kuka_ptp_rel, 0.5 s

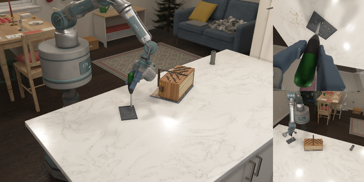R joints 10 59 81 -30 60 140, 583 -210 931, -33 -38 -86, 76 -65 0, 36. Torso joints 305. Base. Camera 1124 -1556 1674, -31 83 -47, 94 35 -1

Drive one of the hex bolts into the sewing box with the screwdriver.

PTP_REL {A1 0.45, A2 2.82, A3 -3.16, A4 -0.10, A5 0.14, A6 -0.48}
GRIP(0.0)
